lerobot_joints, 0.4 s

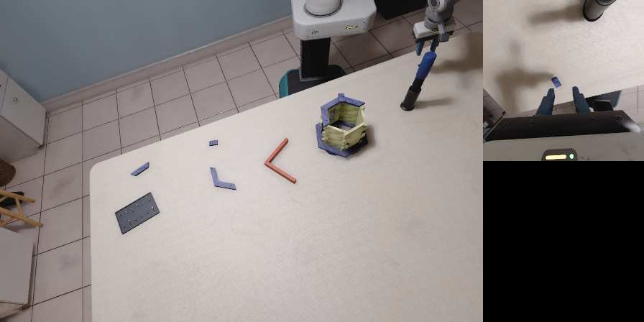R joints -36 29 110 14 44 24, 433 320 123, -12 12 -99, 3 -99 -12, 35. Torso joints 455. Base. Camera 1335 -187 937, -51 -16 -85, -3 98 -17
{"j1.pos": -36.4, "j2.pos": 28.7, "j3.pos": 110.2, "j4.pos": 13.6, "j5.pos": 43.7, "j6.pos": 24.1, "grip.pos": 32, "t1.pos": 455.0, "forward.pos": 0.0, "left.pos": 0.0, "turn_left.pos": 0.0}

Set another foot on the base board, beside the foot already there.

{"j1.pos": -45.2, "j2.pos": 34.8, "j3.pos": 110.1, "j4.pos": 2.4, "j5.pos": 35.3, "j6.pos": 27.1, "grip.pos": 32, "t1.pos": 455.0, "forward.pos": 0.0, "left.pos": 0.0, "turn_left.pos": 0.0}
